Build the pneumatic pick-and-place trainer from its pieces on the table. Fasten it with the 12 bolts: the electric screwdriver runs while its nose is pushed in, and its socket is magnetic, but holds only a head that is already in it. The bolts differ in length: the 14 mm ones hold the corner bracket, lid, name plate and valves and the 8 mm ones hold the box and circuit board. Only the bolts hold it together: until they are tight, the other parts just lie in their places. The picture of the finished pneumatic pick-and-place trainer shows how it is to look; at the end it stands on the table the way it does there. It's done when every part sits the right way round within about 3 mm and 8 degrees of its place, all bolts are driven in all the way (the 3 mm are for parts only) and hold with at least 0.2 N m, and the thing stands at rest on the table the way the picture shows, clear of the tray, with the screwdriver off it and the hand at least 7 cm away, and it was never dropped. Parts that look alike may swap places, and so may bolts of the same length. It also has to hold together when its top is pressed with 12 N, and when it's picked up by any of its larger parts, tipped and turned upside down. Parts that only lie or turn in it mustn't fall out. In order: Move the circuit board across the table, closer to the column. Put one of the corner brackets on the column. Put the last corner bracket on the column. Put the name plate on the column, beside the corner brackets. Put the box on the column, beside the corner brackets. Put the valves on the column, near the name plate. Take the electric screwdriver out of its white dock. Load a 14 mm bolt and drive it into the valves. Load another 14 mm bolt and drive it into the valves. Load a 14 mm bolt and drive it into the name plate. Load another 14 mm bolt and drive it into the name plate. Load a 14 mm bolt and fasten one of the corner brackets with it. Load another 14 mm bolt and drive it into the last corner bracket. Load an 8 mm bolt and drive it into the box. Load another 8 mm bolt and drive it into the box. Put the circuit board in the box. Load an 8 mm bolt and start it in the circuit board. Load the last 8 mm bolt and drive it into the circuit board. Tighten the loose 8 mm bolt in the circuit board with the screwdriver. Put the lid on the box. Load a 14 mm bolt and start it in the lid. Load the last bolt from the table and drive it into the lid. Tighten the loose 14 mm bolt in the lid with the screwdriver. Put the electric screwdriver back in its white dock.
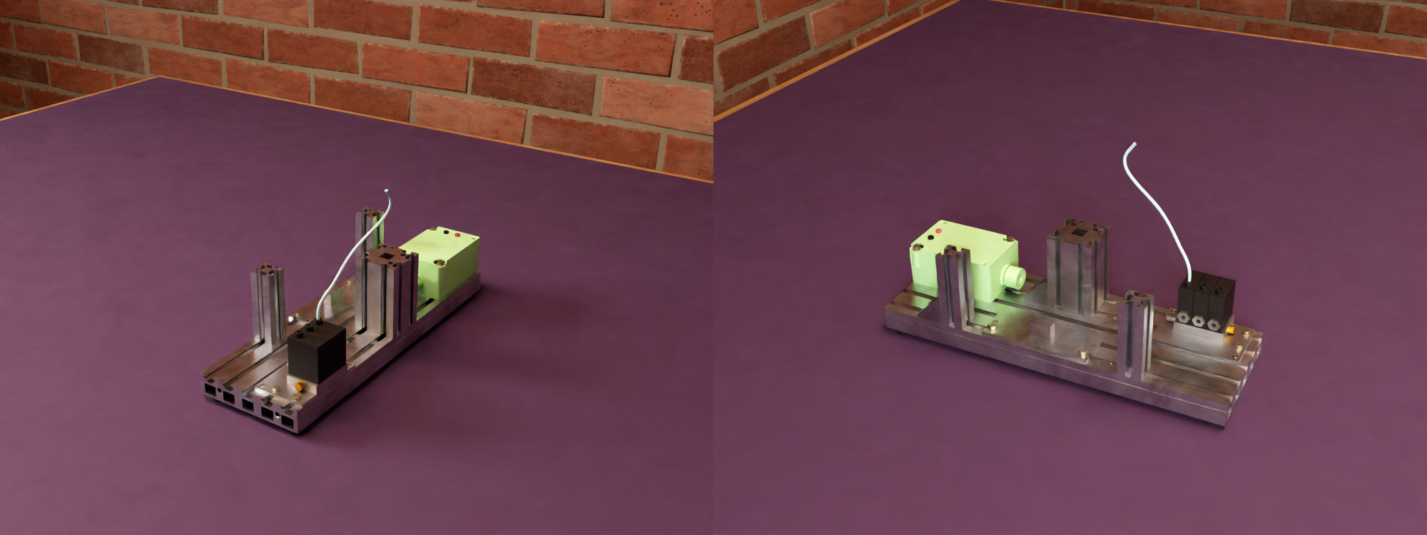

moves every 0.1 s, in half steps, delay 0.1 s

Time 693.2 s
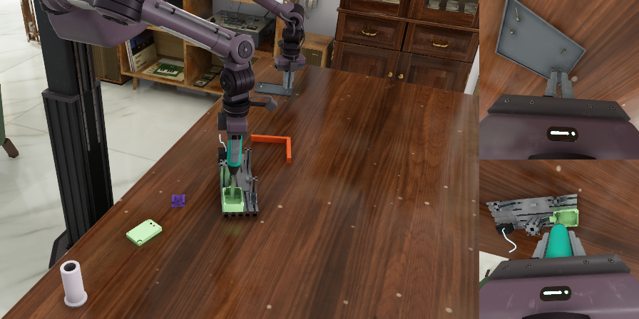C532 R499676531500600502509502400036e439568506 L553710716501600501597499526008e488602708

R499506498
R499508498
R499508498
R499508498
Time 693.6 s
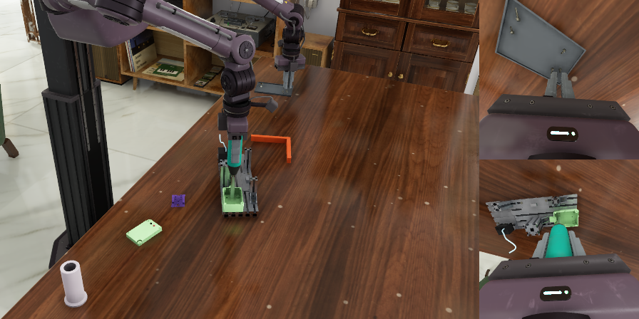C532 R500676531499600501509501400036e439569507 L553710716501600501597499526008e488602708

hold
R497508497
hold
hold
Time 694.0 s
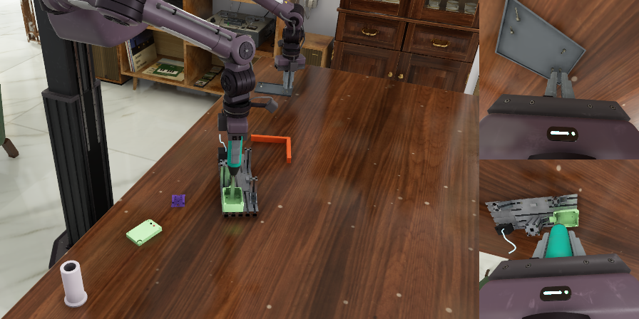C532 R500677531500600501509501400036e439569507 L553710716501600501597499526008e489602708

hold
hold
R497508500
hold
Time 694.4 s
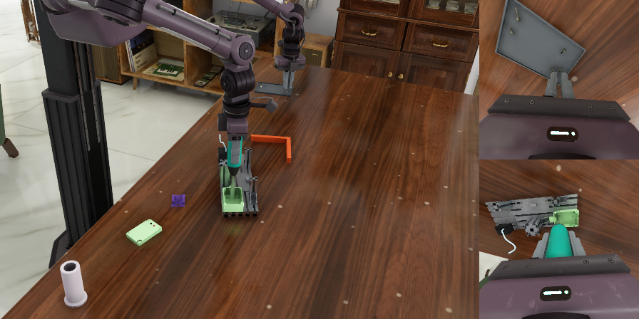C532 R499677531500600501509501400036e439569507 L553710716501600501597499526008e489602708

hold
hold
R497506497
hold
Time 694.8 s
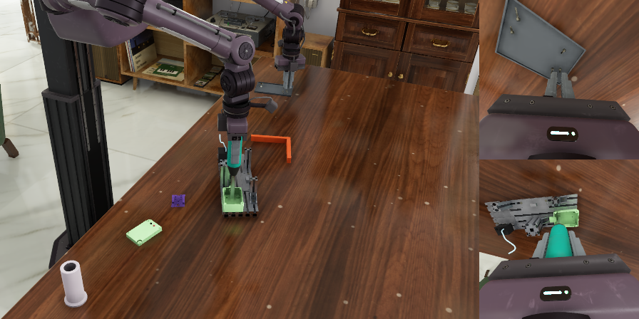C532 R499677531500600501509501400036e439569507 L553710716501600501597499526008e489602708

hold
hold
hold
hold
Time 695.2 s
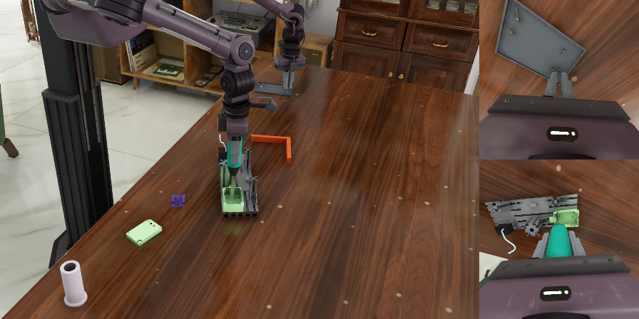C532 R499677531500600501509501400036e439569507 L553710716501600501597499526008e489602708

hold
R499508498
hold
hold
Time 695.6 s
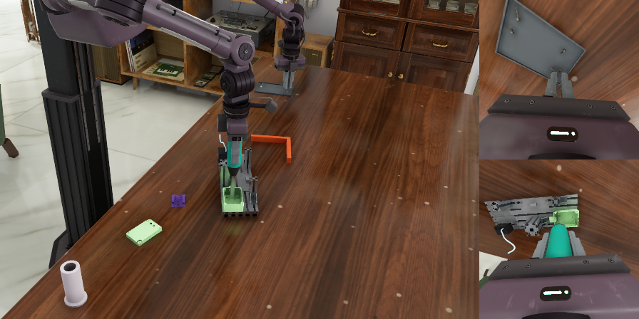C532 R499677531500600501510501401036e439569507 L553710716501600501597499526008e489602708

R497508497
hold
hold
hold
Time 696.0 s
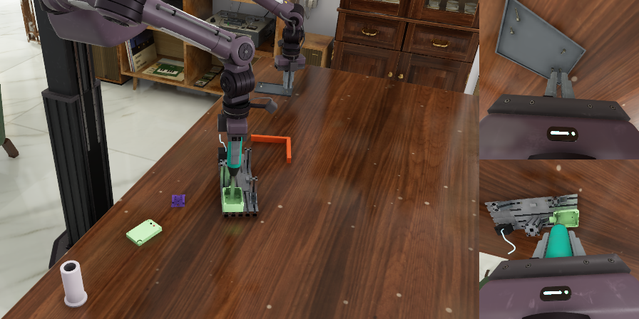C532 R499677531500600501509501400036e439569507 L553710716501600501597499526008e489602708

hold
hold
hold
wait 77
R497506497 L497498497500502500508
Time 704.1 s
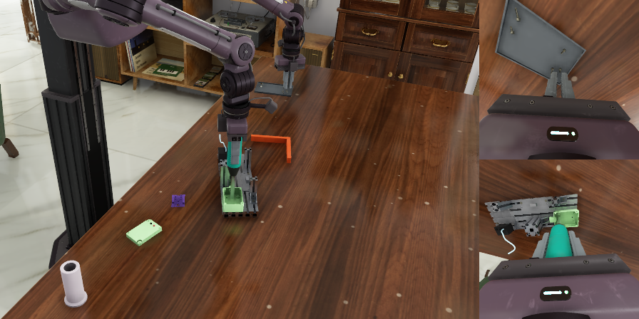C532 R499677531500600501509501400036e439569507 L553710716501600501597499526008e489602708

R497498497 L497498497500508500500
R497486497 L497496497500520500500
R497476497 L496496498500538500500
R497462497 L494496500500554500500
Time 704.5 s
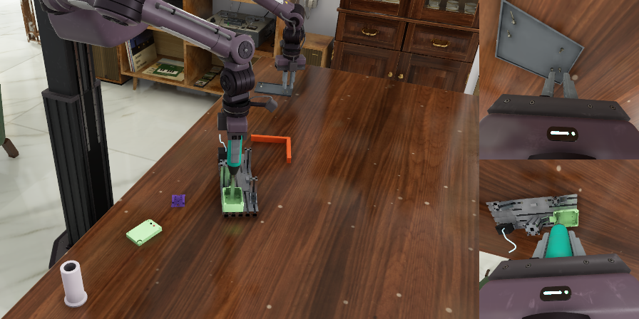C532 R499676531500600502509502400036e438569506 L553710715501600501599499514016e489601708

R497448500 L493494501500562500500
R497446503 L491494502500568500500
R497458500 L493496501500570500500
R499474498 L494498500499568498500
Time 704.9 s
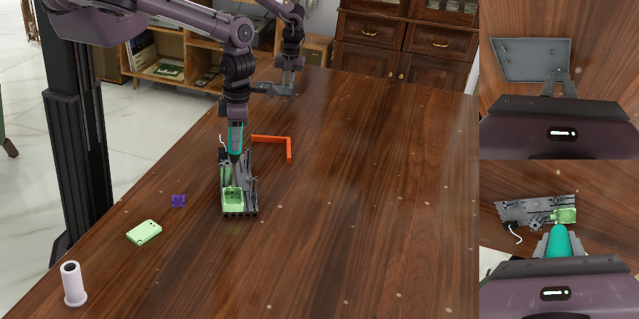C532 R500666531501600501509501400036e436564505 L552709716500600500594500466016e489599709

R499486498 L495498497499568498500
L494496500500570500500
L493496501500570500500e511488491
L494494500500566500500
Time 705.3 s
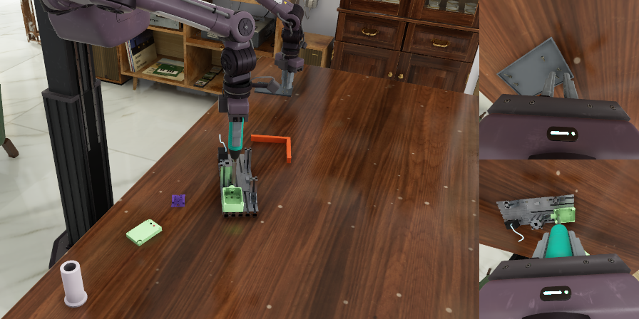C532 R500664531500600501509501400036e435562505 L552710716500600500563500422016e489597709

L494496500500558500500
L494498500500546500500
L494498500500532500500
L496496498499520498500
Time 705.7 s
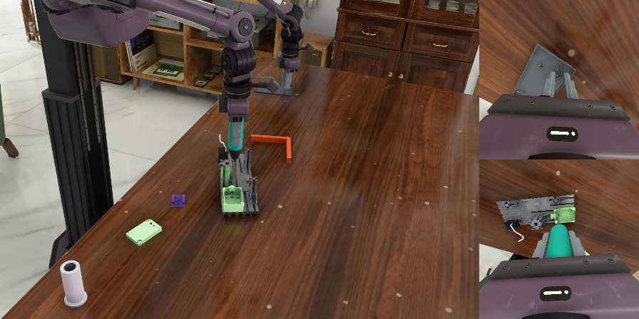C532 R500664531500600501509501400036e435562505 L551709716500600500527500404016e490594709

hold
hold
hold
hold
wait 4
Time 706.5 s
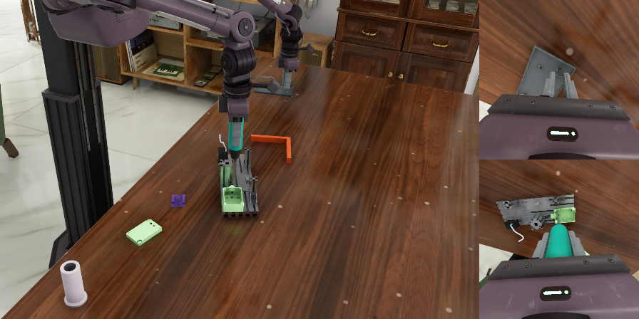C532 R500664531500600501509501400036e435562505 L551709716501600499522499402016e490594710

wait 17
L499502498500496500500
L503508500500488500500
L504514502500486500500
L501520502502488499500
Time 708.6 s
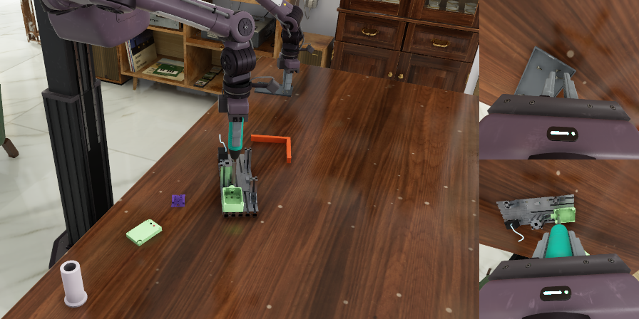C532 R500664531500600501509501400036e435562505 L552711716500600499527499404016e490595708

L500518500502492499500
L496510501
L496504498500500500500
L496502498
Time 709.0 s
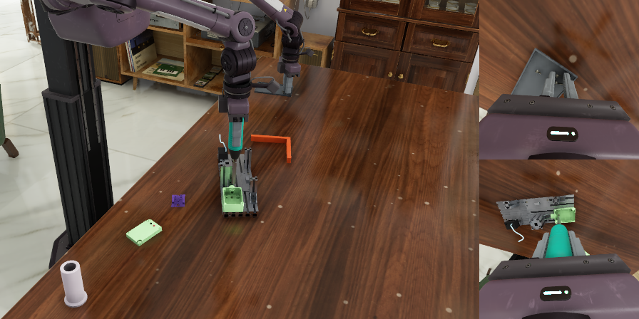C532 R500664531500600501509501400036e435562505 L552715717501600500532499405016e491599705

L496500498
L497498500
L497498500500500500493
hold
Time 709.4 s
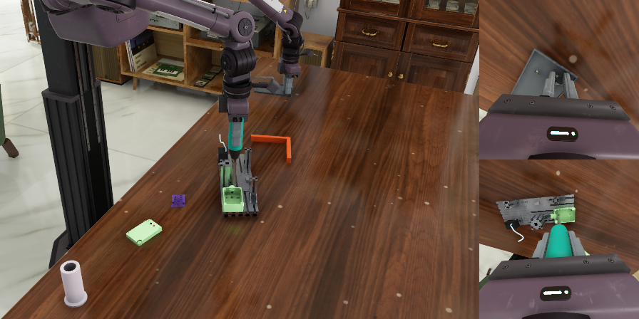C532 R500664531501600501509501400036e435562505 L553715717500600499532499405016e492600704

hold
hold
hold
hold
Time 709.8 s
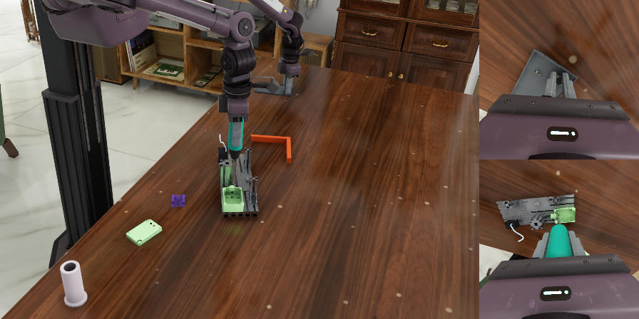C532 R500664531500600501509501400036e435562505 L553715717500600499532499405011e492600704

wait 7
L494496500
L494490500
L493484501
L485484510
L476488518
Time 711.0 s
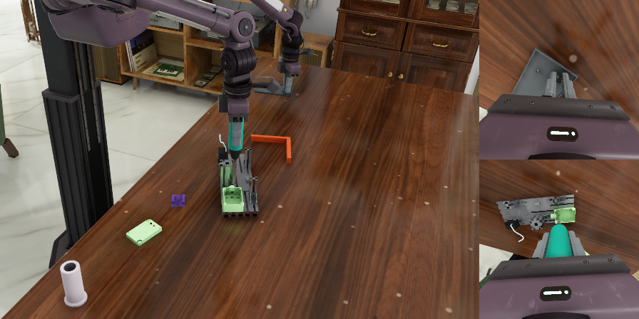C532 R500664531500600501509501400036e435562505 L552714717500600499532499405011e491599706

L472492519
L473496518
L479500515
L484502511
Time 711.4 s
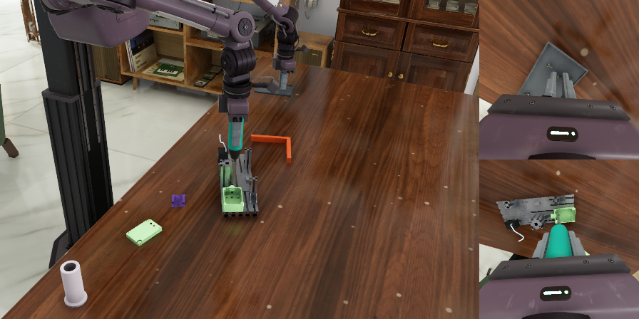C532 R500664531500600501509501400036e435562505 L547713721500600500532499405011e488596712

L489504509
L493506504
L497506500
L497504500
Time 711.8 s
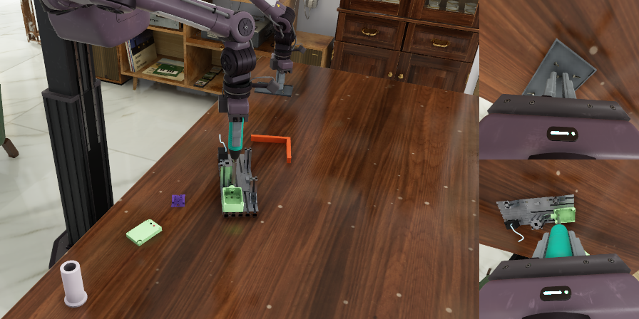C532 R500664531500600501509501400036e435562505 L545714723500600499532499405011e487596713

hold
L496498498500500500505
hold
L497496500
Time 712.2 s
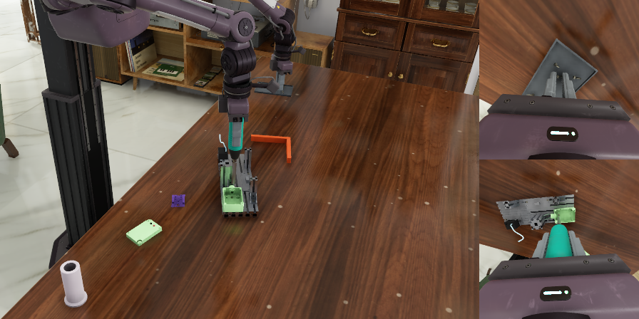C532 R500664531500600501509501400036e435562505 L546715723500600499532499405011e487597712

hold
hold
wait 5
L496494498
L496486498500496500500
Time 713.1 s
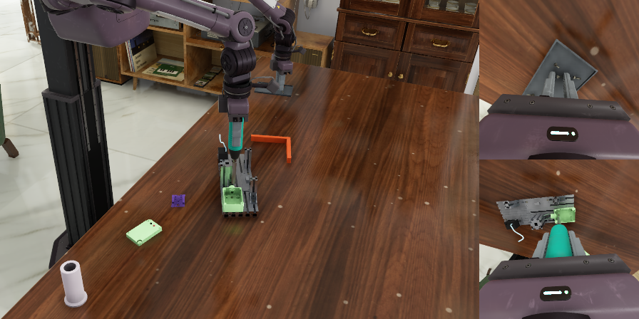C532 R500664531500600501509501400036e435562505 L546715723500600499532499405016e487597712

L497478497500488500500
L496480495502470499500
L496486495502452499500
L497490497500438500500
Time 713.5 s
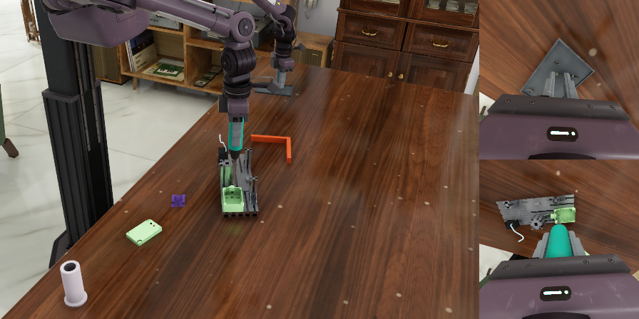C532 R500664531500600501509501400036e435562505 L546712723501600500543500409016e486595714

L499492498500432500500
L499494496500430500500
L497494497500430500500
L499492496502432499500
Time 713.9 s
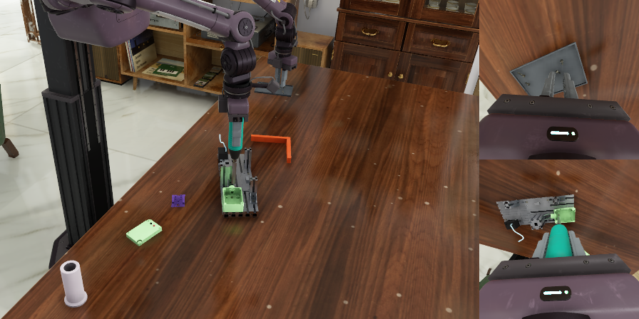C532 R500664531500600501509501400036e435562505 L546711722501600500581499442016e485597715

L497492497502432499500
L498492494500430500500
L497494497500430500493e505504493
L499494496500434500500
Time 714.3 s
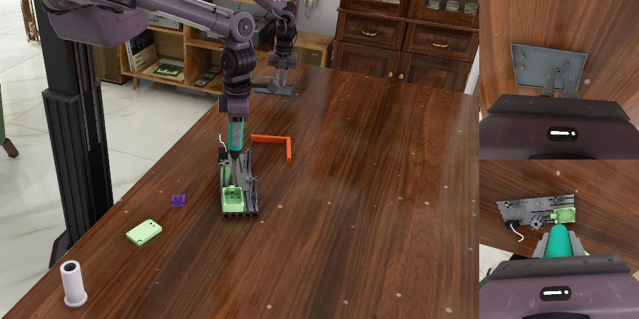C532 R500664531500600501509501400036e435562505 L546710722501600501600499491016e484598716

L499492496500444500500
L495496497500468500500
hold
L497498500500498500500
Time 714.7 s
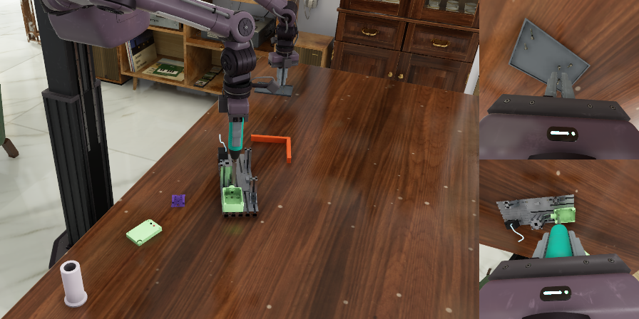C532 R500664531500600501509501400036e435563505 L547709721500600501595499531008e484598716

hold
hold
L496496498
hold
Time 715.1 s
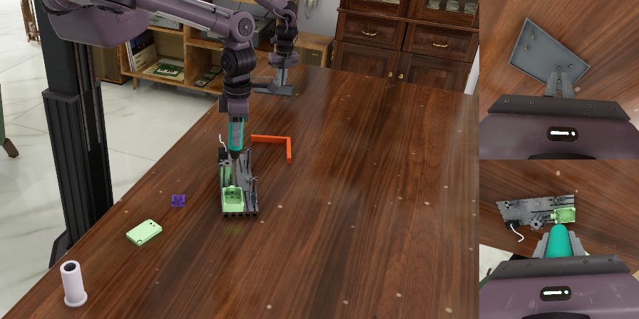C532 R500664531500600501509501400036e435563505 L547709721500600501595500531008e484598716

hold
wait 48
L496502498502502499500
L496512498500504500500
L496520498500506500500
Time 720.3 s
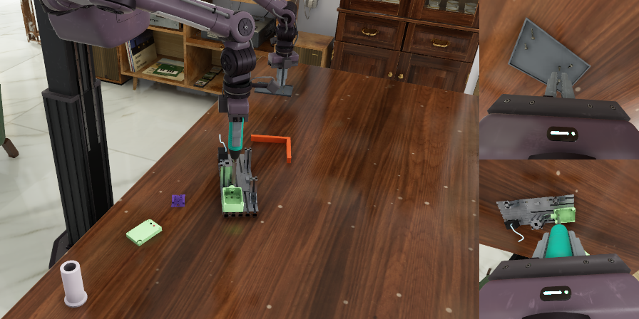C532 R500664531500600501509501400036e435563505 L547710721501600501595499530008e484598716

L497520497500506500500
L497516497500506500500
L496510498
L496504498
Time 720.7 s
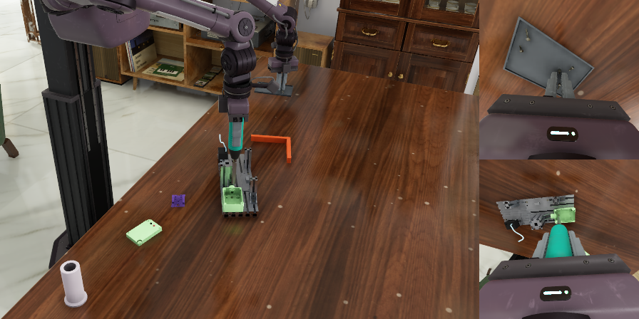C532 R500664531500600501509501400036e435563505 L547715721500600501597500526008e485601713

hold
hold
L497498500499500498503
L497498500499500498503
L496496498500500500503
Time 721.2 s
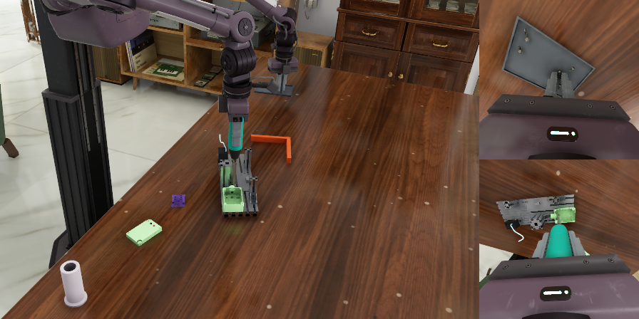C532 R500664531500600501509501400036e435563505 L547715721501600501597499526008e485602713

L496496498500500500503
L496496498502500499497
hold
hold
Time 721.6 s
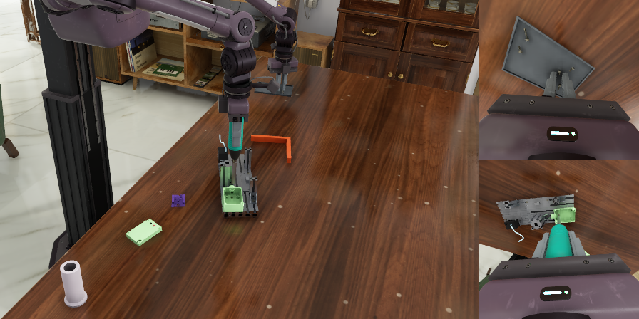C532 R500664531500600501509501400036e435563505 L547715721501600501597499526011e485602713

L497496503500500500504
L495496507
hold
hold
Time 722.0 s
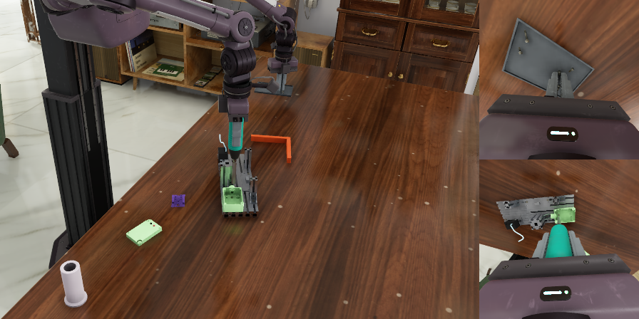C532 R500664531500600501509501400036e435563505 L547715722501600501597499526005e485602713

L496500498
hold
L496500498
L496498498500500500495
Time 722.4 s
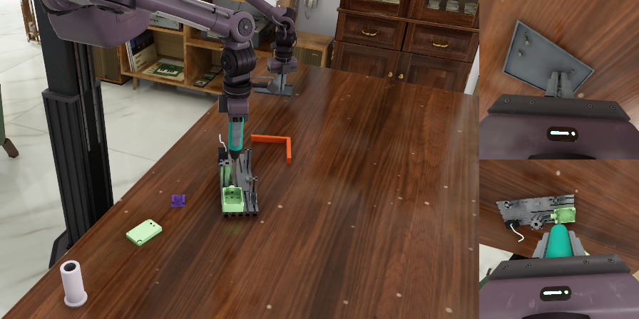C532 R500664531500600501509501400036e435563505 L547715722501600501597499526005e485602713

hold
hold
hold
hold
hold
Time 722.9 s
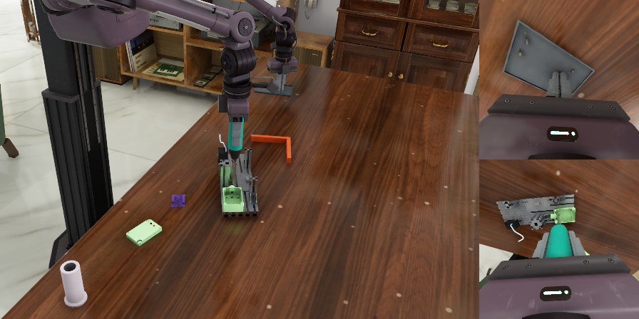C532 R500664531500600501509501400036e435563505 L546715722501600501597499526002e485602713

hold
hold
hold
hold
hold
hold
hold
hold
hold
hold
L497498500
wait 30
R497490505500502500500 L497490500
R496482514500504500500 L497478497
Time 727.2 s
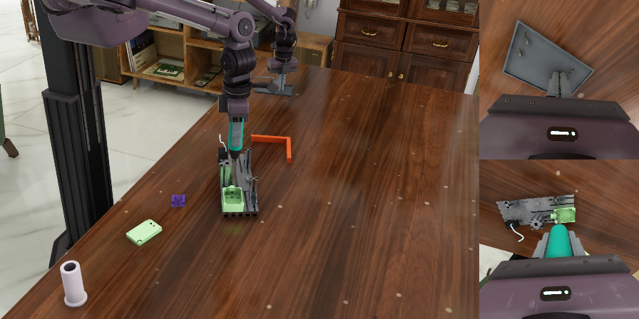C532 R500664531500600501509501400036e435563505 L547715722501600501597499526002e485602713

R496464530500506500500 L494470484496510498500
R495448544500510500500 L485468468490524498500
R495442559500514500500 L477472449483540499500
R496448575500518500500 L473478431476554497500
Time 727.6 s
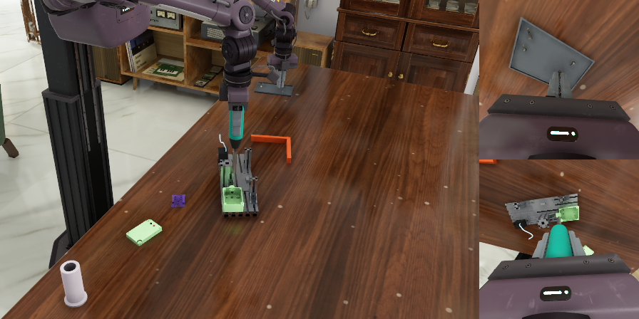C532 R500657537501600501504501400036e436560507 L546710718501600498598499518002e482598717

R498460586500520500500 L469484424474560494500
R497476592500520500500e539478548 L468486422474562491500
R496488593500522500500e541478554 L468486422474562485500
R494494592500522500500 L466484421474562482500
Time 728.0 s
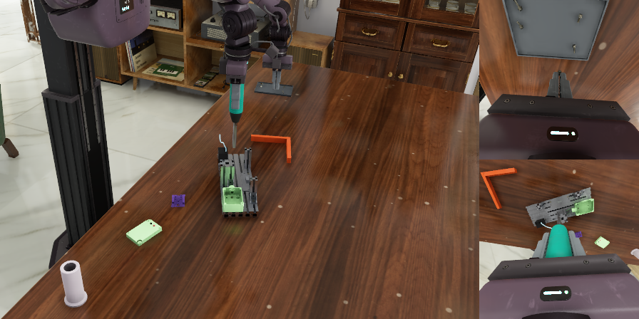C532 R500649556501600501489501401036e442555514 L539706702501598479596494474002e478594723

R494496592500522500500 L465484422473560481500
R496494590500522500500e536492564 L465484422473558478500
R497492592502520499500e531486570 L465484422474558475500
R499490591502520499500 L466484424474556472500
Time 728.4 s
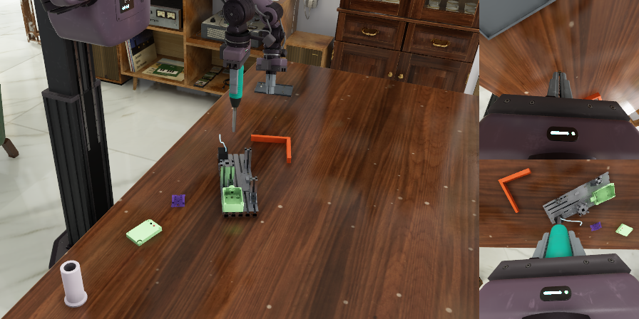C532 R499648577500600500472500404036e450554526 L532703685500592460572472437002e474592726

R498488578500518500500 L469482424474554470500
R497486564500516500500e520492554 L470482423474552467500
R495486544502512499500e510484542 L468482422474552464500
R495490525502506499500 L467482425475550461500
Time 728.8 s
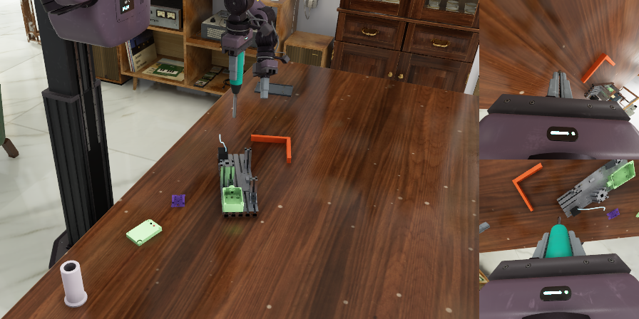C532 R499646595501600500459500409036e455553539 L526700668500582443531446422002e472591728

R495494512e503494519 L467482425473548460500
L467482425474546457500
R497496500500500500500 L467482425474544454500
L465482425472540452500
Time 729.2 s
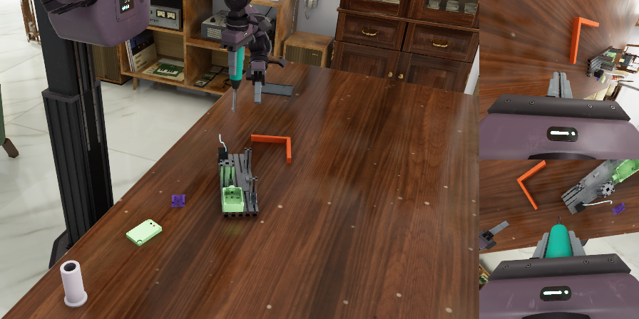C532 R499645598501600501456501410036e455551542 L519697651499569428483429432002e471592728

L463480423473538450500
L463480426474536448500e515514487
L466480426473534447500
R497496497 L469480424473532447500
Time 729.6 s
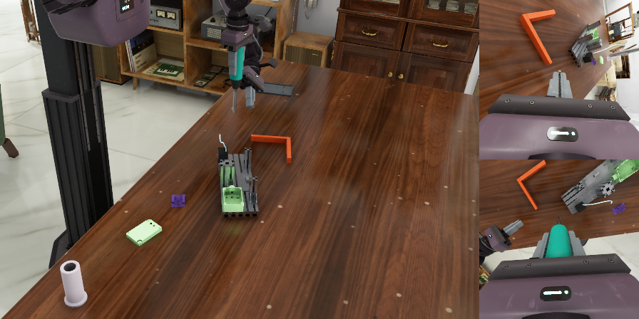C532 R499645599501600501456501410036e455551542 L512693635499554416439433458002e473595727

L467482425474528446500
L466480426473526441500
L466480426475522440500
L467482425475518440500
